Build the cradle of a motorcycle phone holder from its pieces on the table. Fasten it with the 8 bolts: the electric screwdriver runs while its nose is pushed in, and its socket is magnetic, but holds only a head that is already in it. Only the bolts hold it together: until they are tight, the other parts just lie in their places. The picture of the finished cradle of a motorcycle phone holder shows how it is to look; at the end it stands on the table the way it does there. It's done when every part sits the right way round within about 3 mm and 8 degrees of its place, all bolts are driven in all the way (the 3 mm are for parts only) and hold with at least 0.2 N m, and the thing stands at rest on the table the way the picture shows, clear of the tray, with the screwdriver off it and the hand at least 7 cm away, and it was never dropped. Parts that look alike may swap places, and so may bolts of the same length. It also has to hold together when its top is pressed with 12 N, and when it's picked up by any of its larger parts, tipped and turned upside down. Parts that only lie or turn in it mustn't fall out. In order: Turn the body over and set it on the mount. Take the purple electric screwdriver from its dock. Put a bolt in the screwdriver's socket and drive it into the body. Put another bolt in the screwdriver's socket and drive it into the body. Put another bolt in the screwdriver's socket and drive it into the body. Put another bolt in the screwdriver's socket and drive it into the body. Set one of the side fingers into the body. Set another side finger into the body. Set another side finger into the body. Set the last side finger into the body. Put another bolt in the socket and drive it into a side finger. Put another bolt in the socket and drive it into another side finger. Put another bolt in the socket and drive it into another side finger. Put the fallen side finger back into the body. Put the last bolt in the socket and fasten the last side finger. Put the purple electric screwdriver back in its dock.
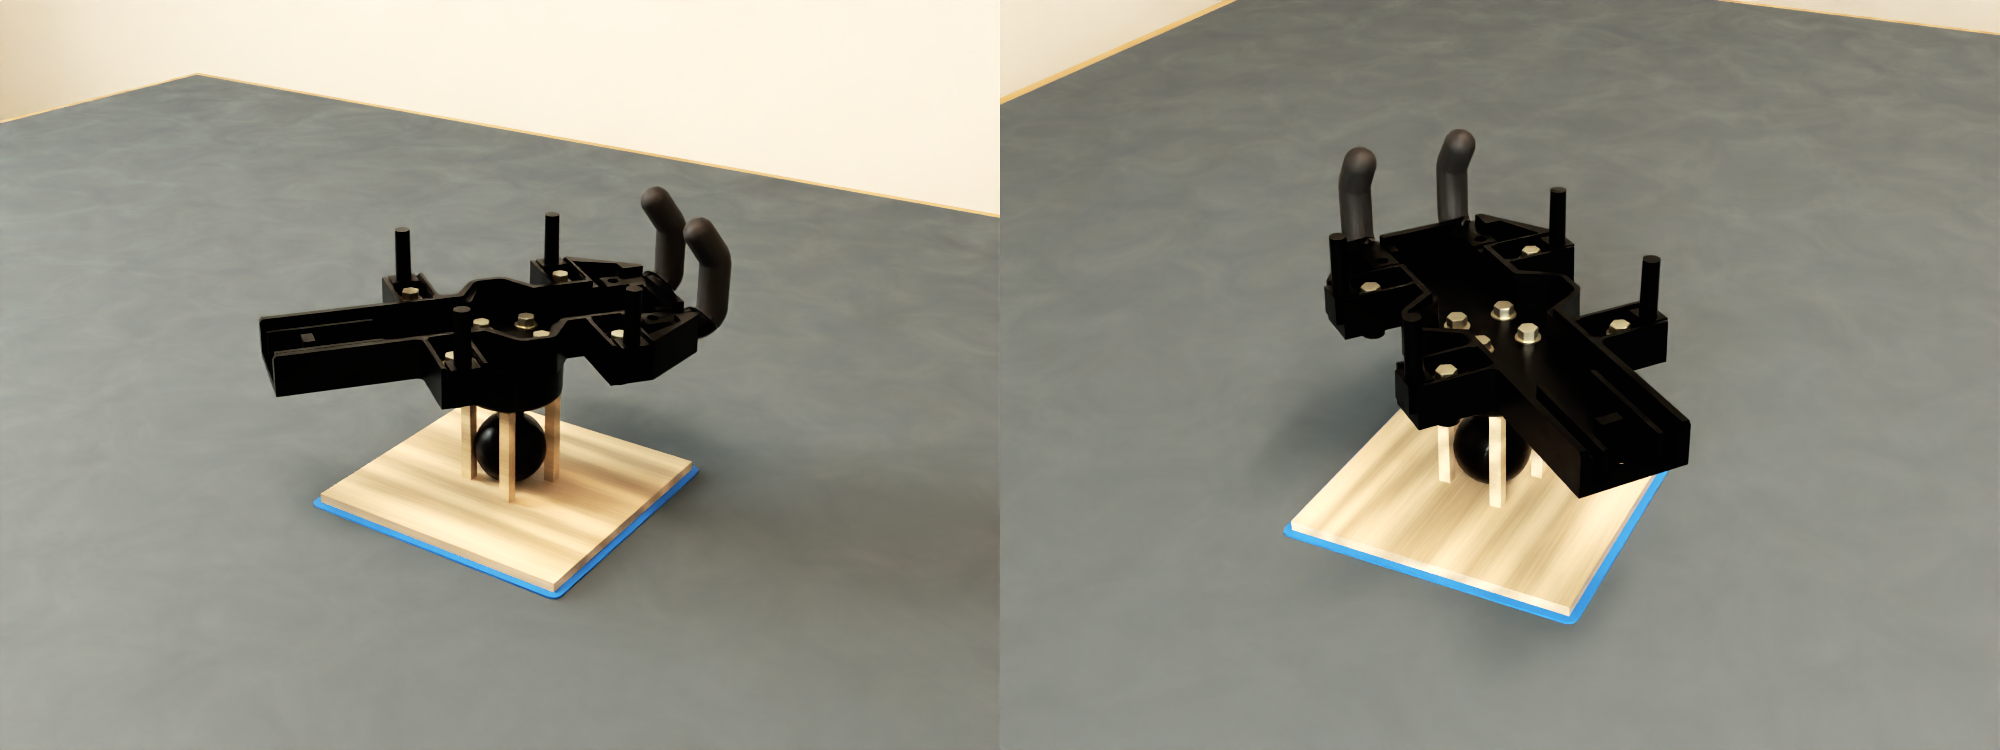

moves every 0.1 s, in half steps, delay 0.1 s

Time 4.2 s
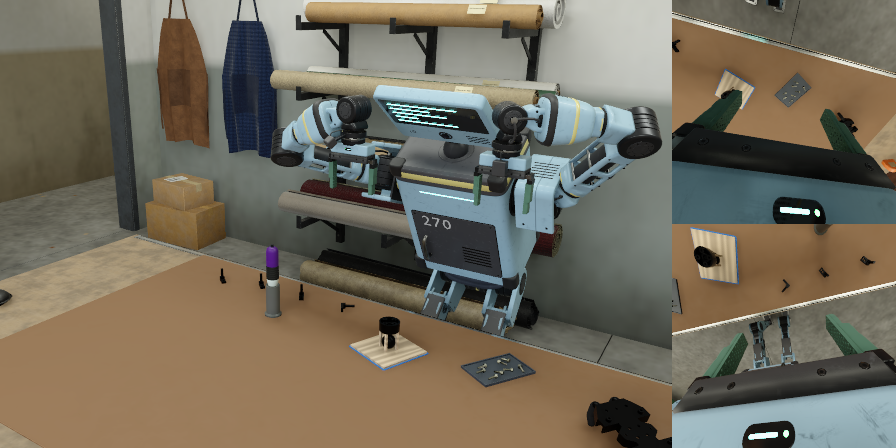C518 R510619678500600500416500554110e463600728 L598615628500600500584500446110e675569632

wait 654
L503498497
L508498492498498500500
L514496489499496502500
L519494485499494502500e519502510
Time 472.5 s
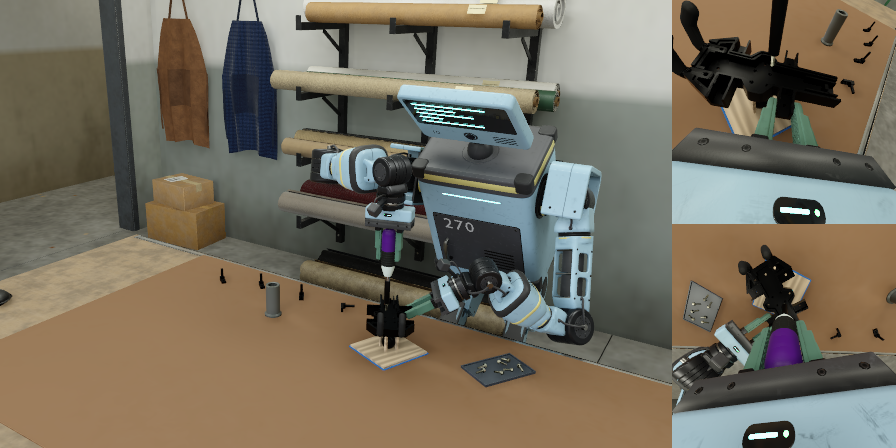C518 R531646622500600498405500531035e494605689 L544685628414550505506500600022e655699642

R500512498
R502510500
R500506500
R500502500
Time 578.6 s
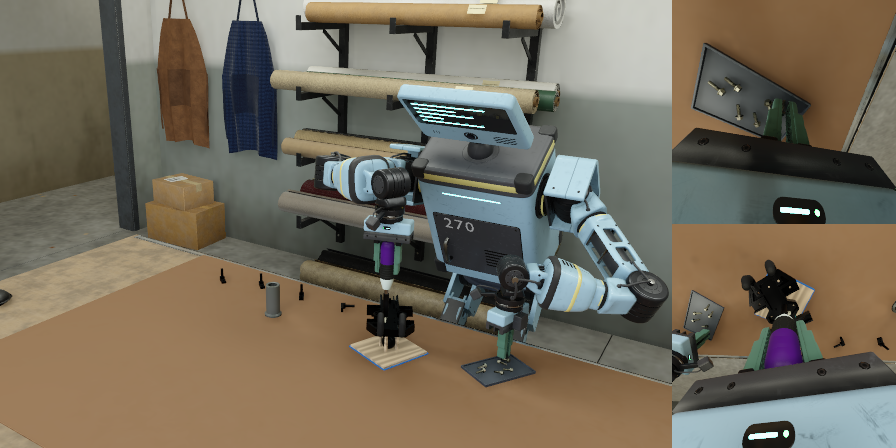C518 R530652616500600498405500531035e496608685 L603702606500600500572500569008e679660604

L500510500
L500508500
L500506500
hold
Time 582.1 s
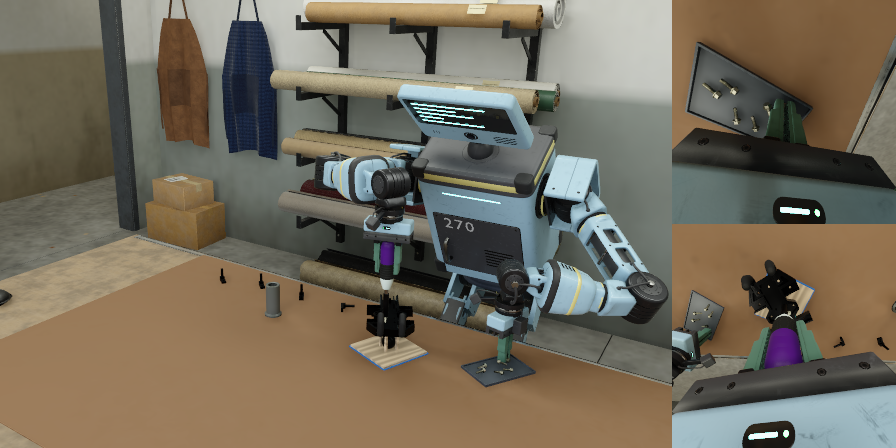C518 R530652616500600498405500531035e496608685 L603705606500600500572500569004e679661605

R500516502 L496448499500510502500
R500514500 L492446500502532508500e501472485
R502512500 L486456501504550516500
R502516500 L482474502504562519500
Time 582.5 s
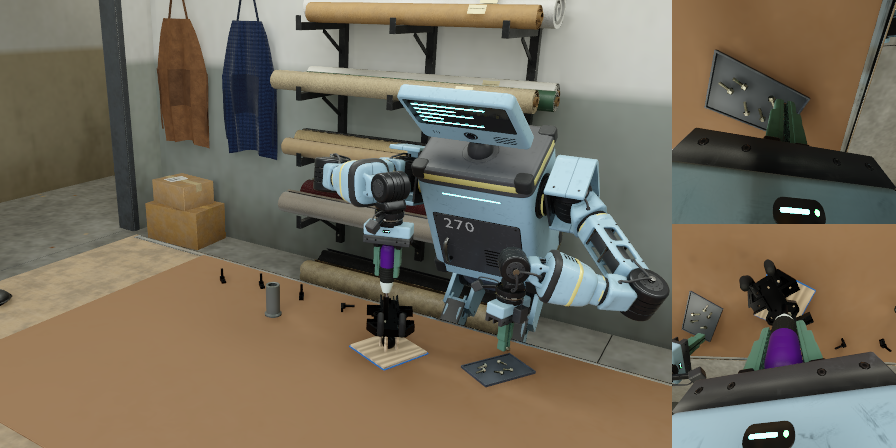C518 R530654616500600497405501531035e496610685 L602696606497600501579502561004e679657602

R502516500 L480486503503568522500
R500514500 L480490503500570525500
L478492503496570528500
R500514500 L478492503494568528500
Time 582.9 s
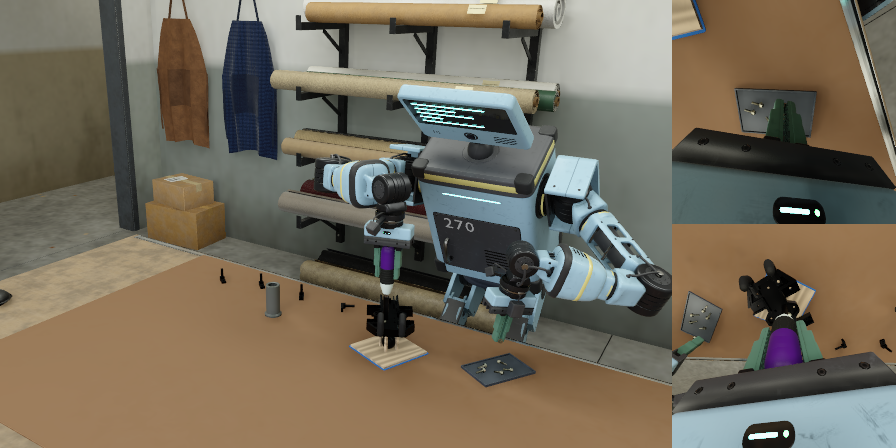C518 R530655616499600497405500531035e496610685 L598691607483598507597516516004e682655602

L476488503491566531500
R500514500 L474488504489566531500
L476488503487564534500e520494506
R500514500 L476486501484562537500
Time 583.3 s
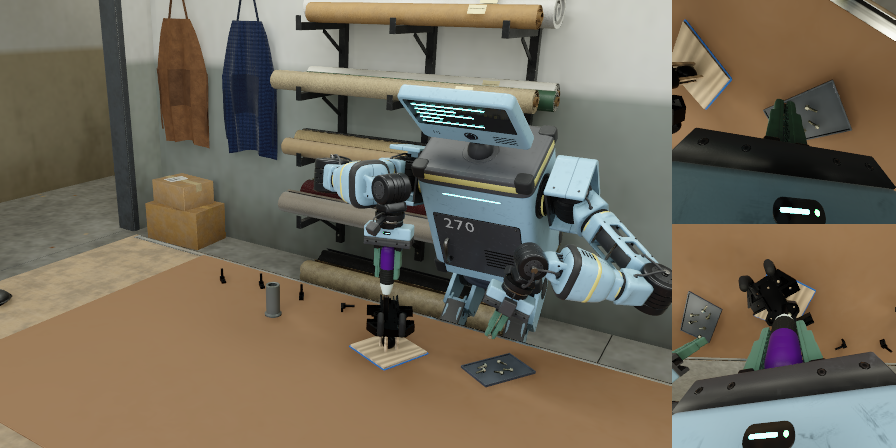C518 R530655616499600497405500531035e496610685 L593689608466593514587536466004e686655604

R500514500 L474486504480562539500
R500516500 L472486504478560540500
L472484502477556542500
L472482502475552545500
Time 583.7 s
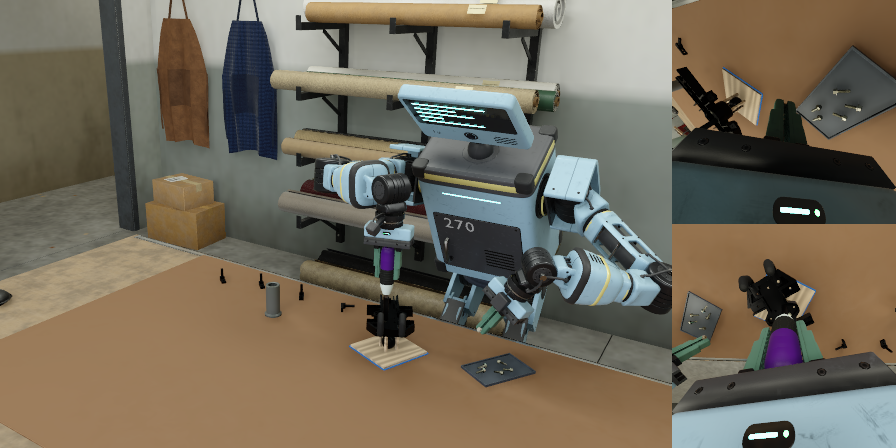C518 R530655616499600497405500531035e496610685 L587686609449583522549549428004e690656606

L472482502472550548500
L470480503470546550500
L468478503469542552500
R500514500 L466476504470538556500
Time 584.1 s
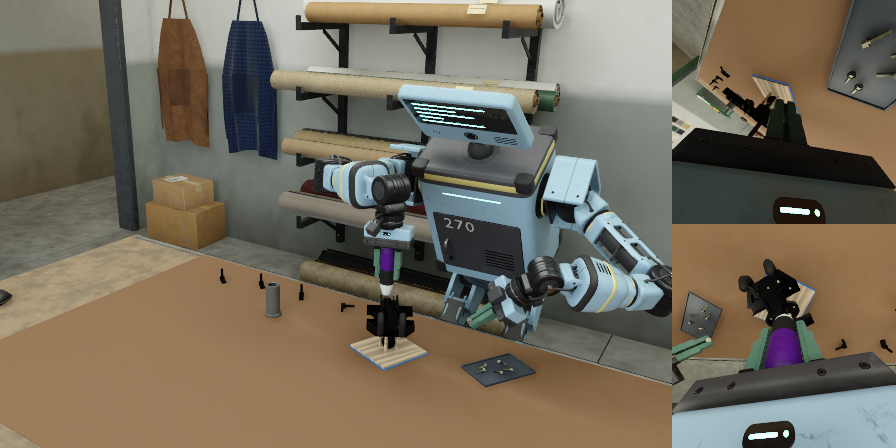C518 R530655616499600497405500531035e496610685 L581682610432567529502540409004e693659608

R500516500 L464474504471532560500
L461470507476524563500
L461470507481518560500
L466474504490510547500
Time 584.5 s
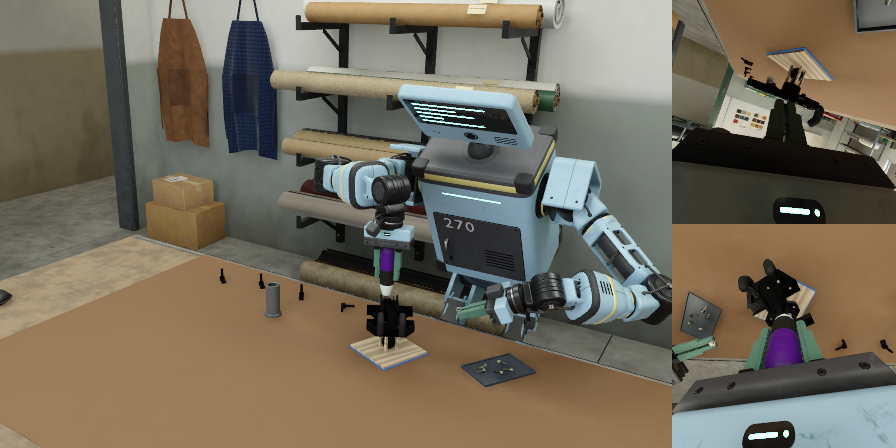C518 R530656616499600497405500531035e496610685 L573676611415540535467513407004e692668614

L478480501499504533500
L490490500502500516500
hold
hold
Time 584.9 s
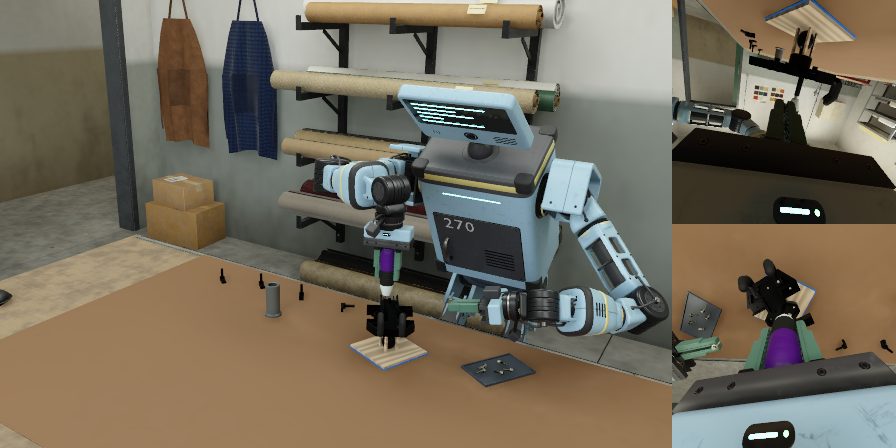C518 R530656616499600498405500531035e496610685 L568671612409519538461500408004e688676619

hold
hold
hold
hold
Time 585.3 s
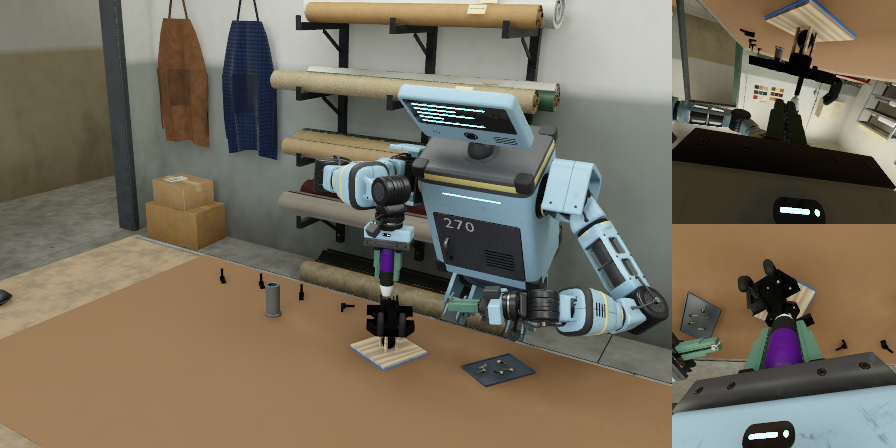C518 R530656616499600498405500531035e496611685 L568671612409519538461500408004e688676619

hold
hold
hold
hold
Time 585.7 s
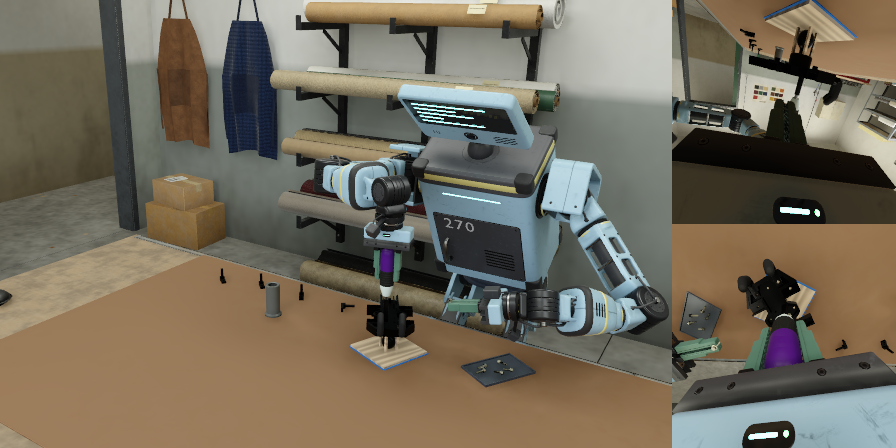C518 R530656616499600498405500531035e496611685 L568671612409519538461500408004e688676619

hold
hold
hold
hold
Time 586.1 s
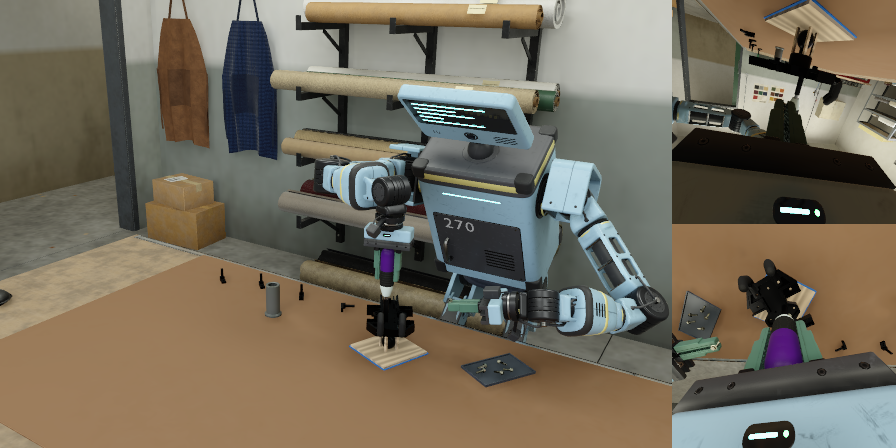C518 R530656616499600497405500530034e496611685 L568671612409519538461500408004e688676619

hold
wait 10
R500506502
R500498502
R502492501
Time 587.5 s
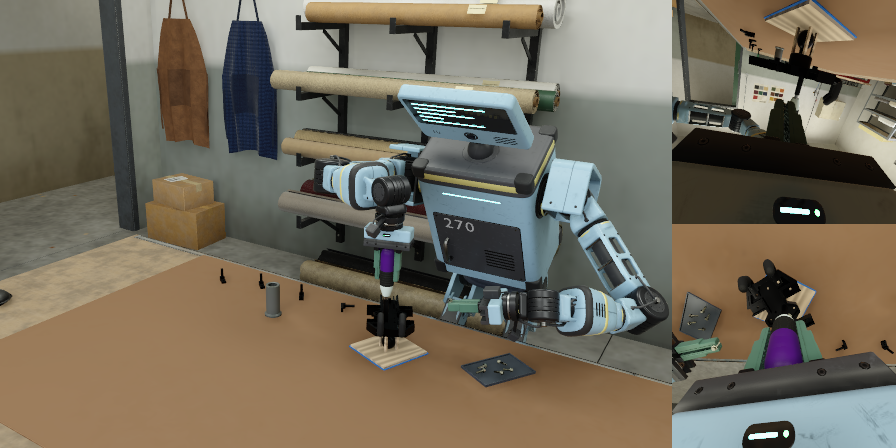C518 R530656616499600497405500531034e496611685 L568671612409519538461500408004e688676619

R502492501
R502486501
R500476502 L500500500
R510464500e509476496
